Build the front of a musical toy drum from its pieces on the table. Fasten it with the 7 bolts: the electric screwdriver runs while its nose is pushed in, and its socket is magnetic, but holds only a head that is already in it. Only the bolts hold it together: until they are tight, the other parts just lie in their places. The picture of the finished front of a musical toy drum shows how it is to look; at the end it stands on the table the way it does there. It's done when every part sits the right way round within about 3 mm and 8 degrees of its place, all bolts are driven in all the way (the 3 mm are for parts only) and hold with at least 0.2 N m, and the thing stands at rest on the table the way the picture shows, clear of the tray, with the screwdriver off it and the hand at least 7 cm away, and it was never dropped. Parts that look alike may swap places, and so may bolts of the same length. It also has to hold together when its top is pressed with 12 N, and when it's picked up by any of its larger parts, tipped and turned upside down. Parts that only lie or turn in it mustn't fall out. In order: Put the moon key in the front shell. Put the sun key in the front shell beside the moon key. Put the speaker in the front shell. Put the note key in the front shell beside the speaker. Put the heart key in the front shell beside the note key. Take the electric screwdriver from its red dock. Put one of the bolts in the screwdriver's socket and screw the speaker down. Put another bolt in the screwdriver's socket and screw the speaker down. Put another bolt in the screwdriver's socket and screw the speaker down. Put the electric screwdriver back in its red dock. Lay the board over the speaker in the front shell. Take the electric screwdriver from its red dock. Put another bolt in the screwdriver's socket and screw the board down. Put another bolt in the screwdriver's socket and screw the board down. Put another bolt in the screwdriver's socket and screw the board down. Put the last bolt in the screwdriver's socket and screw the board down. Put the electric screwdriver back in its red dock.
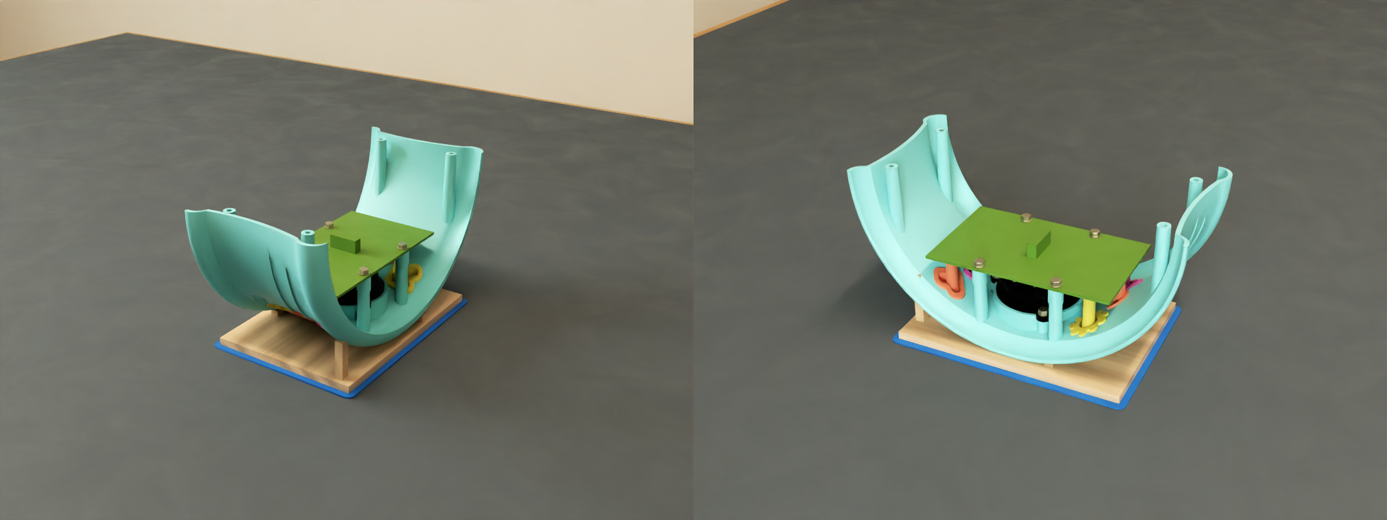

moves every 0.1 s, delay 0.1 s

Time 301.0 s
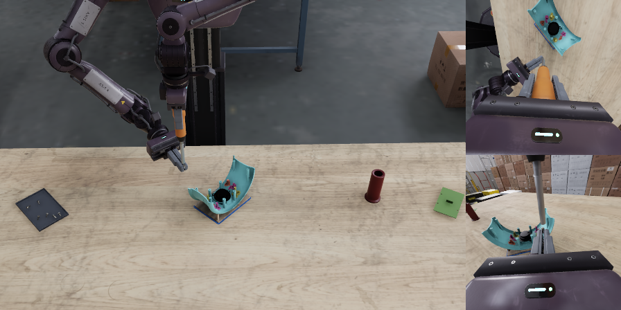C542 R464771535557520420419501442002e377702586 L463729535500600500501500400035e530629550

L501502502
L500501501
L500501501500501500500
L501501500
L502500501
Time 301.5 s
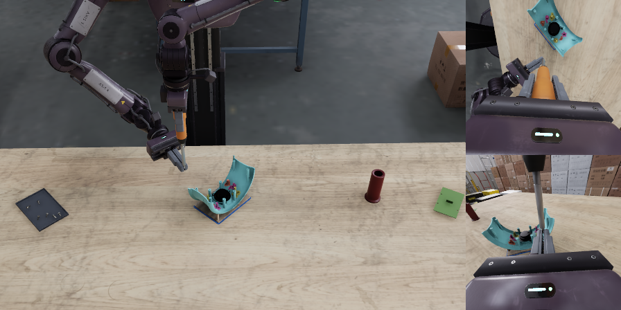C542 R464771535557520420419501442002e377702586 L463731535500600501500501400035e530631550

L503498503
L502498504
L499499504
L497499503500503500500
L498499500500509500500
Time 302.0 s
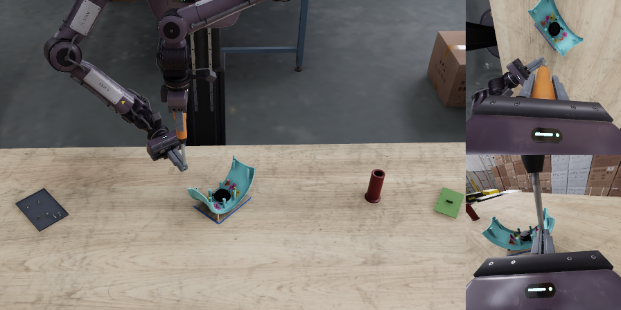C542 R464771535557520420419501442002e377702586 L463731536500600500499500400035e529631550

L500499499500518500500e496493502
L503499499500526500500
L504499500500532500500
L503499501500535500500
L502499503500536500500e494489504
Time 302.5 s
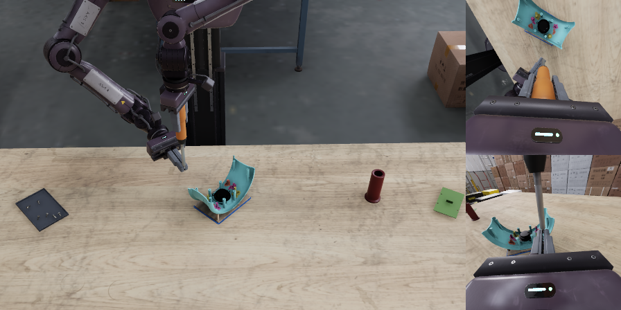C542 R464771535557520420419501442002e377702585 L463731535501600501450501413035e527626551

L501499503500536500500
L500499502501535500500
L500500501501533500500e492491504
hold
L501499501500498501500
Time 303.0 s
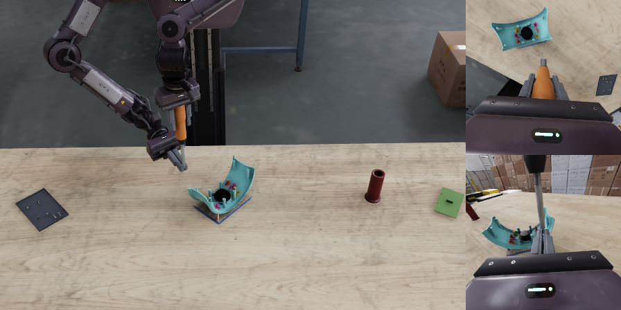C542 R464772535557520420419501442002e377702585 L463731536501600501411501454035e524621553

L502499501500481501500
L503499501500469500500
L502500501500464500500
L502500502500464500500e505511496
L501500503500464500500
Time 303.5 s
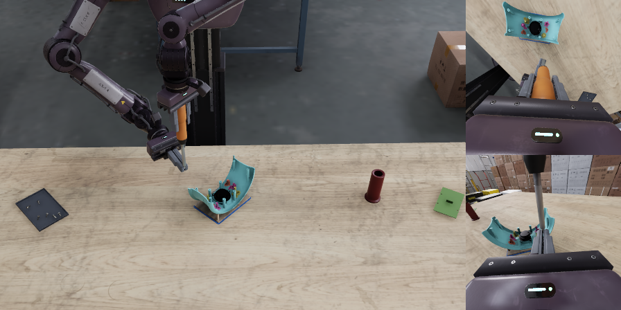C542 R464771535557520421419501442002e377702585 L463731535500600500448500415035e528626551

L501500503500464500500
L501499502500468500500
L501499501501476500500e501506498
L501499501501487500500
L501500501500497500500
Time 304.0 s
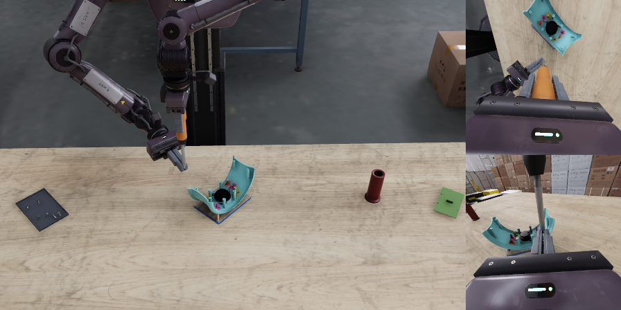C542 R464771535557520420419501442001e377702586 L463731535500600500495500400035e529630550

L501499501500502500500
hold
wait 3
L501499502
hold
hold
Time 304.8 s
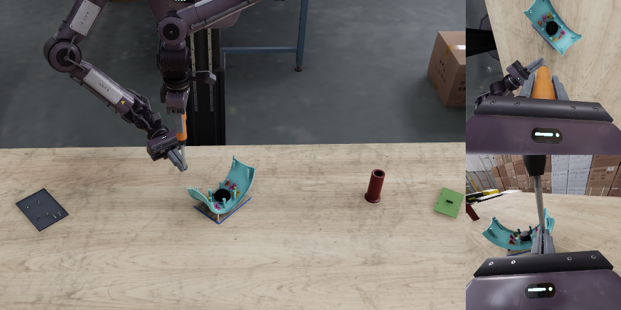C542 R464771535557520420419501442002e377702585 L463731535500600500494500400035e529630550

hold
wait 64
R501499501500500501515
R501499501500500501510
hold
hold
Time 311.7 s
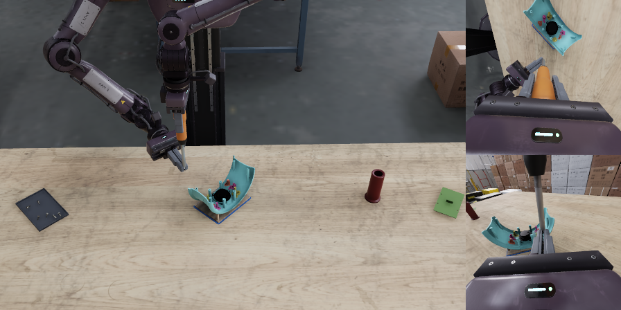C542 R464771535557521420419500442002e377702585 L463732536500600500494500400035e529630550

hold
hold
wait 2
L501496501
L501491501
R499499503 L507490500
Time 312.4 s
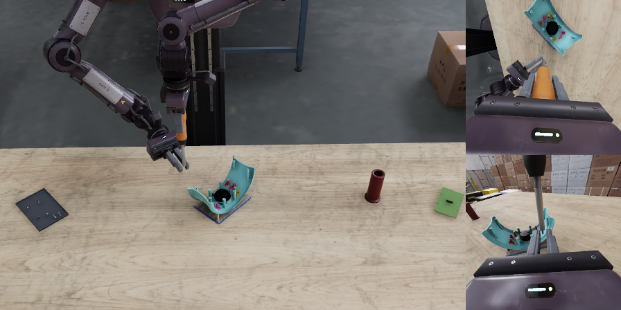C542 R464771535557520420419500442012e377702585 L463731536500600500493500400035e529629550

R496498507e494500506 L519495500500499500500
R490497510501500500500e487498511 L532502499500498500500
R480498511505502499500 L542509498500497501500
R469501508510504499500 L547514498500497501500e537504505
R459507500515505500500 L549516497500497500500
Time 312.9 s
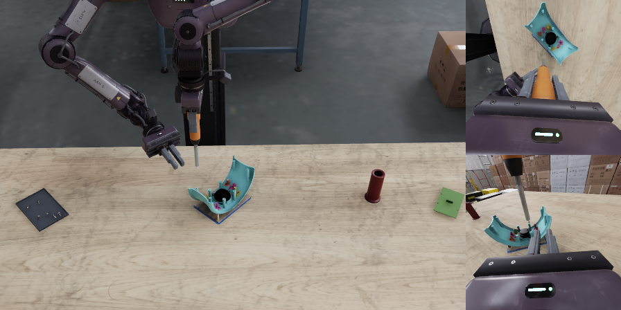C542 R457771539556524421417504444012e368698590 L478732534499600500497500400035e545630552

R452511493519507500500 L544516496500497500500
R449512492522508499500 L533518497
R449511493522508499503 L521518499500499499500
R449511494522508499500 L509515500
R449510495522508500500 L502510501
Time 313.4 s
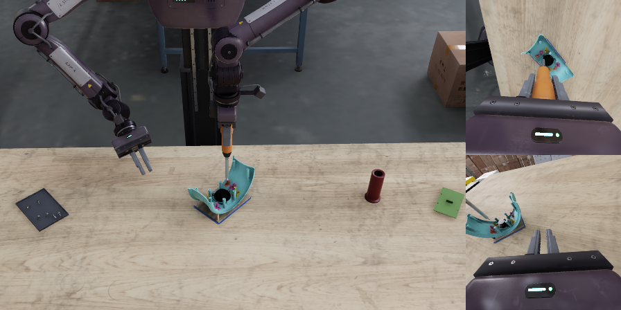C542 R430777536546553428411524461012e353679595 L496743532500600500501500400035e556635554

R450508494521508500500 L500504502
R451508493521509500495
R451509493521510501500
R451510493520511502500
R450510493519512504504
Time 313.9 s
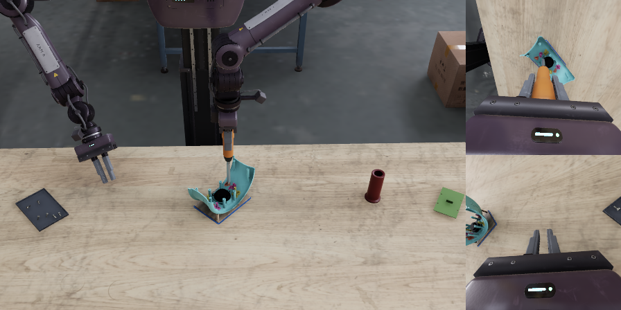C542 R402782532535578447407534489014e346666601 L496745532500600500501500400035e555635553

R450510493518513505500e502493490
R450509492518514506500
R450509492518514506500
R451508492517514506500
R452507493517514506500
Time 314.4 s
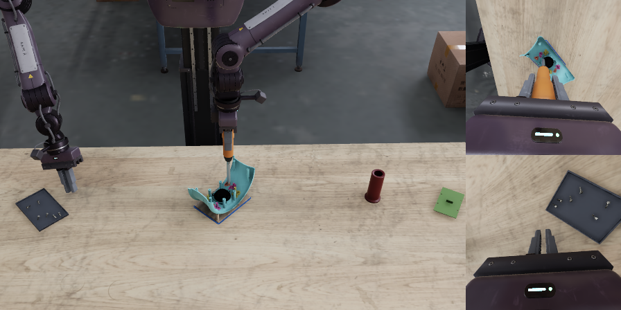C542 R374788527516594470406524524009e348664594 L496745532500600500501500400035e555635553

R454507494517514506500
R459507495515513506500
R466505496512510505500
R475503498509507504500
R483501500506505503500
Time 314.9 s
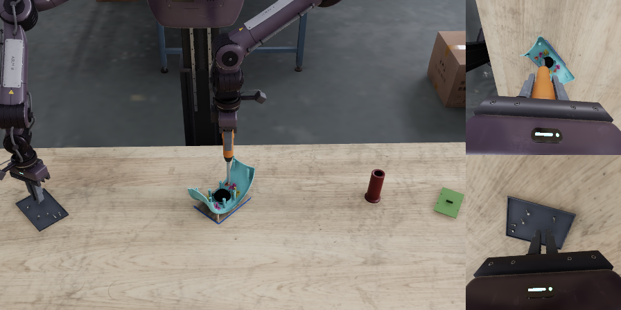C542 R351792524503600495413505550009e357670581 L496745532500600500501500400035e555635553

R491500501504503502500
R497500502
hold
hold
hold
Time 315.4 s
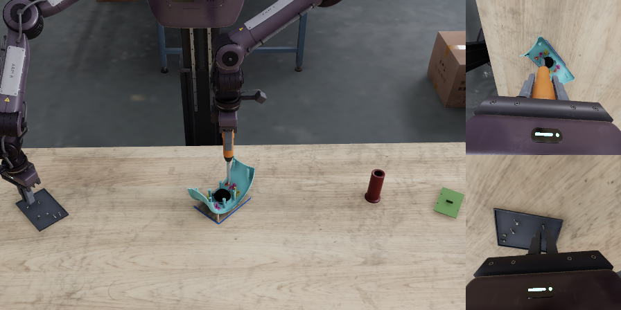C542 R347793524501600500415501553009e359671579 L496745532500600500501500400035e556635553

hold
hold
R501498501
hold
hold
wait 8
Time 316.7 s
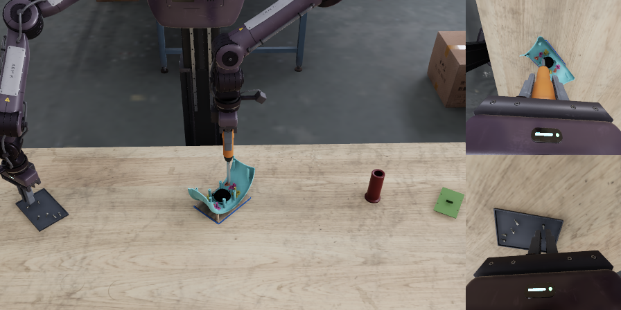C542 R347793524501600500415501553009e359671579 L496745532500600500501500400035e555635553

hold
hold
hold
hold
hold
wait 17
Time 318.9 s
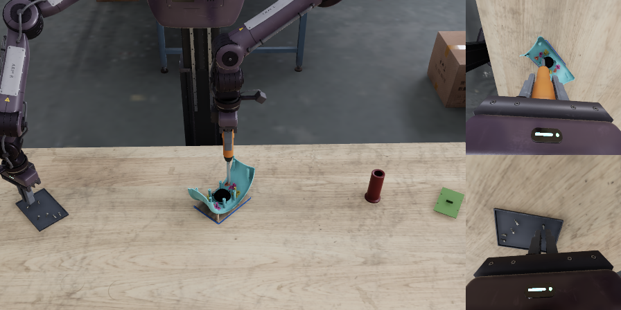C542 R347793524501600500415501553009e359671579 L496745532500600500501500400035e555635553

hold
hold
hold
hold
hold
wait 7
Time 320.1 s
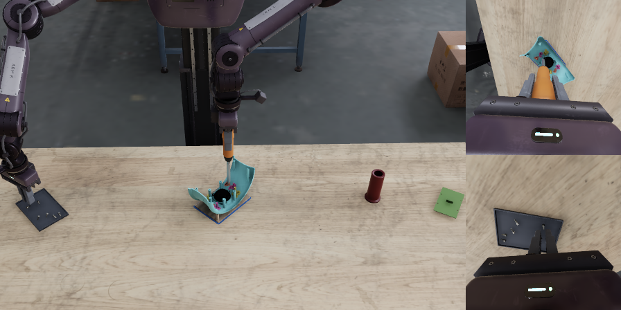C542 R347793524501600500415501553009e359671579 L496745532500600500501500400035e555635553

hold
hold
hold
hold
hold
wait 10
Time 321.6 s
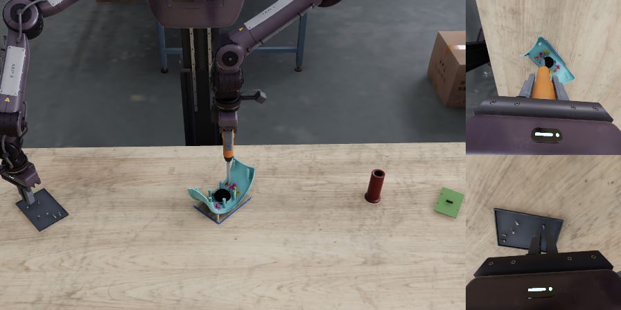C542 R347793524501600500415501553009e359671579 L496745532500600500501500400035e555635553

hold
hold
hold
hold
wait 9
R501501502 L501501502
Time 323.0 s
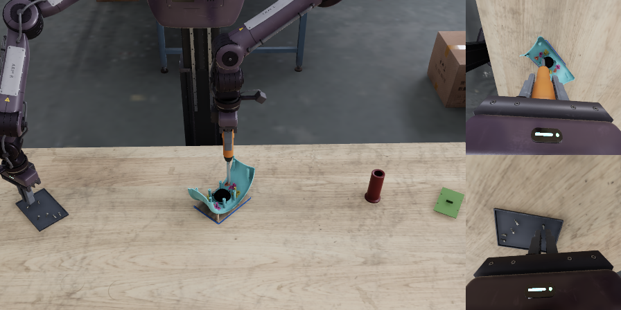C542 R347793524501600500415501553009e359671579 L496745532500600500501500400035e555635553

R501505503500499500500 L501506502
R502509503500498500500 L501511502
R501509501 L501514502
R500507501 L501512502
L501507502
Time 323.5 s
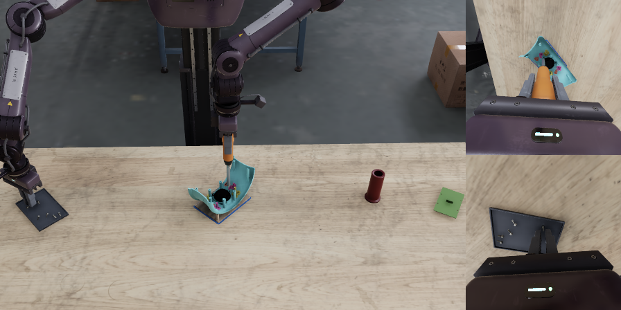C542 R347797524501600500414501551009e362674577 L496750533500600500501500400035e554639552

R500499502500500501500 L500502501e496500499
R500499502e502500496 L500501501
L500502501
R501499501 L501503500500500501500
hold
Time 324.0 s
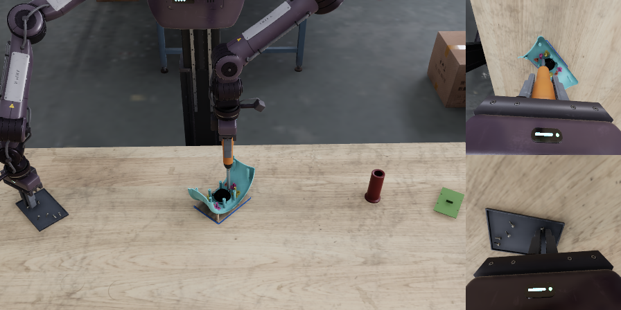C542 R347797524500600500414500551009e361674577 L495752533501600500501500400035e553639552

L501502500
hold
R501499501500500500491
hold
hold
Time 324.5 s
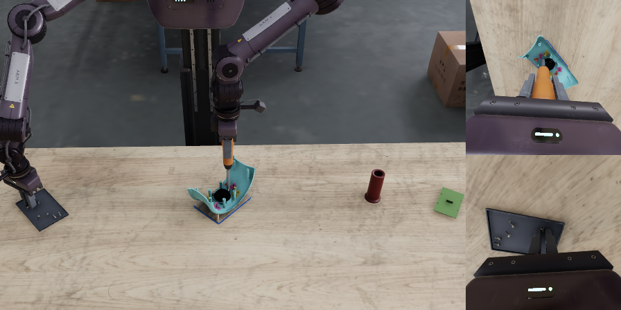C542 R347798524501600500414500552009e361674577 L495752532500600501501501400035e553640552

hold
hold
hold
hold
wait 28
L501499500
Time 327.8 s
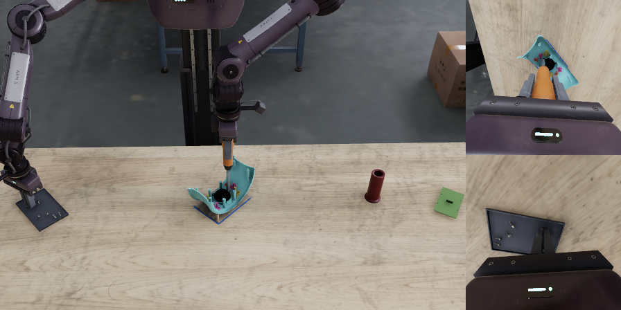C542 R347798524501600500414500552002e361674577 L496753532500600501501501400035e554640552

L502500500
hold
L502500502
L501501502
hold
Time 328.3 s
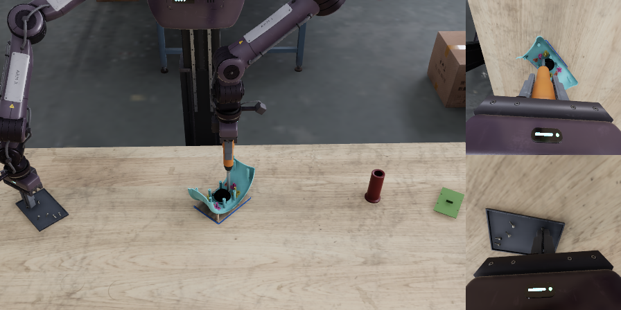C542 R347798524501600500414500552002e361674577 L496753532500600500501500400035e554640552

hold
hold
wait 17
R501496501 L501501501
R501490501 L501502501
R507485500497498499500 L500503502
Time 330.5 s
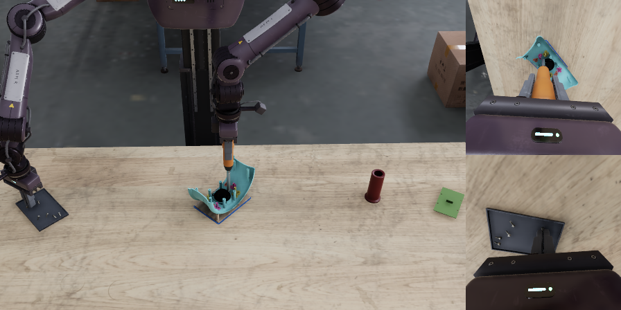C542 R347796524500600500414500552002e360673577 L496754532500600501501501400035e554640552

R519482500494495498500 L501504502
R532483502490492496500 L501504502
R544487504486488495500 L502504502
R551490505483486494500
R554491504482486493500
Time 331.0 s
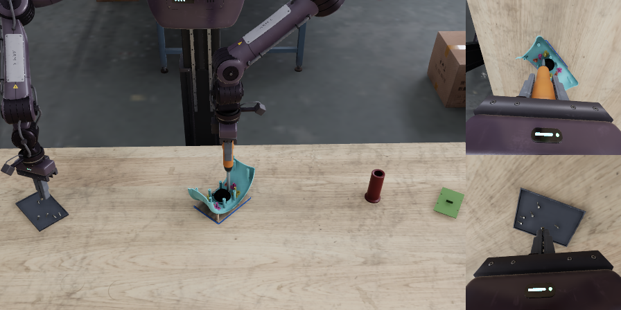C542 R366789525509598480407516534002e350665590 L496754532500600500501500400035e553641552

R554492504482486493500e493497516
R553492504482486494500 L501504501
R553492506482486494500
R554492507482486494500
R555492507482487495500
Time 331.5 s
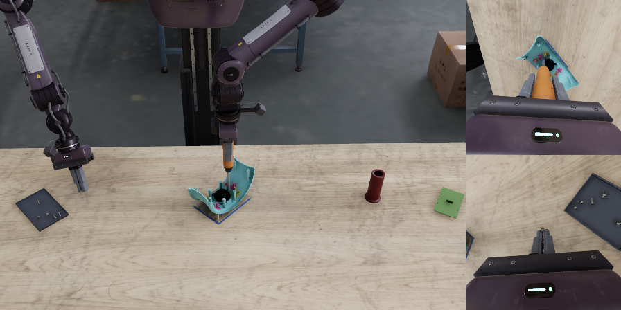C542 R395784527529584454405532500002e347665598 L496755532500600500501501400035e553641552

R556492507481488496500
R553491507480489497500e508518492 L502503502
R550489508479490498500
R549488507478491499500
R551490507477492500500
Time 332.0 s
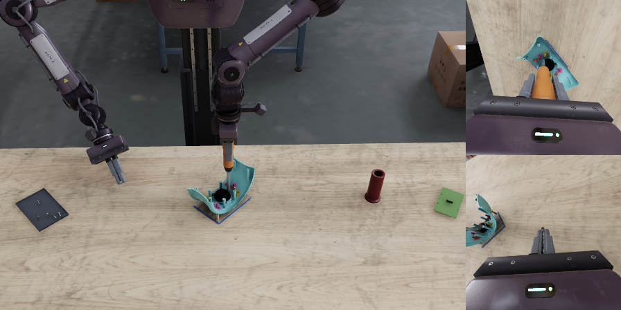C542 R423779531543561434410530469002e352676595 L496755532499600500501500400035e553641552

R552491506477493500500 L501503502
R552491506478493500500e530539486
R552491506478494500500
R551491505478494500500
R545492506481494500500
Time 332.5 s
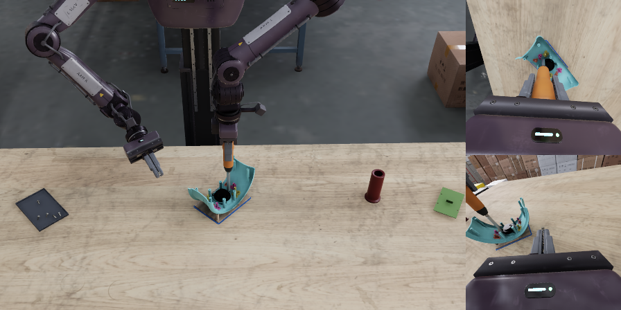C542 R451775533553530421415512448002e368697589 L496755532500600500501500400035e553641552

R537493506485495501500
R528494505488496500500 L501504502
R518496504492498500500
R509497502496499500500
L502503502
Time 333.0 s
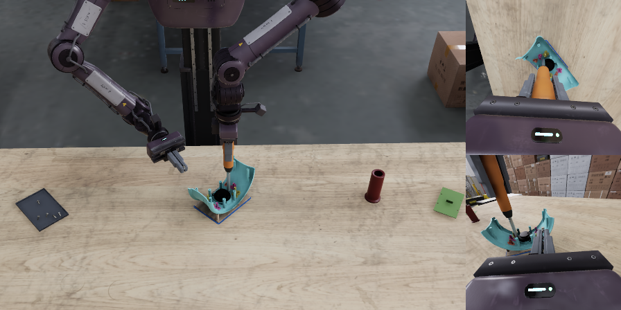C542 R464772535557515419418501442002e377705589 L496755532499600500501500400035e553641552

hold
R500500501
hold
hold
L502504502
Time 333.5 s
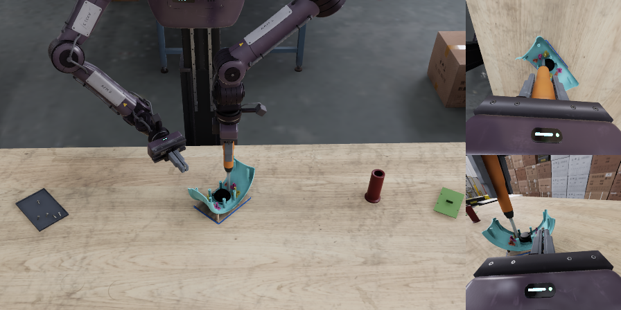C542 R465772535558515420419501442002e378705589 L496755532499600500501500400035e553641552

hold
hold
L501503501
L501504501
hold
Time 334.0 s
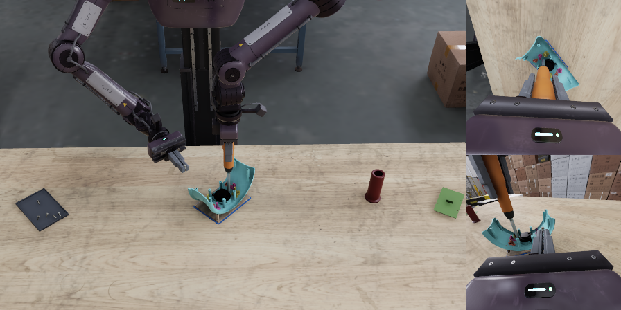C542 R465772535558515420419501442002e378705589 L496755532499600500501500400035e553641552

hold
hold
L501503502
hold
hold
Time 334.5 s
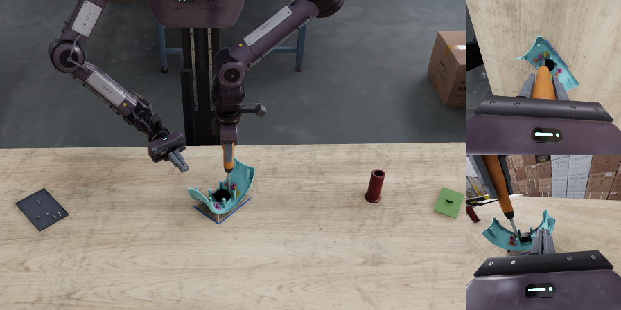C542 R465772535558515420419501442002e378705589 L496755532499600500501500400035e553642552

hold
hold
hold
L502494501500497500500
L503483500500493500500
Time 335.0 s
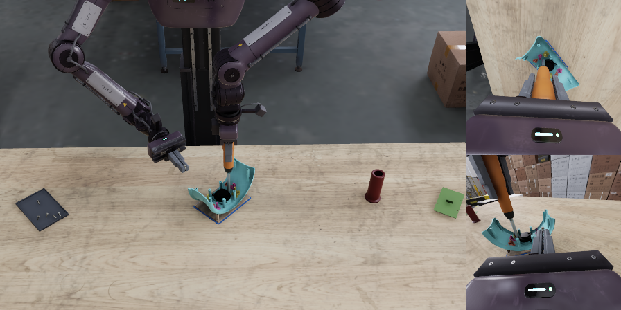C542 R464772535558515420419501442002e378705589 L496754532499600500502500400035e554641552

L502484500500494500500
hold
L500497502
hold
hold
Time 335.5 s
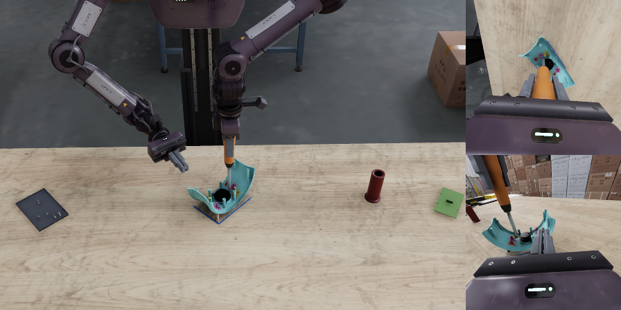C542 R465772535558515420419501442002e378705589 L496750532499600500508500400035e555639553

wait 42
L500497501
L500491501500501500500
L499484502500503500500
L496475503500505500500e498484502
L488469503500505500500
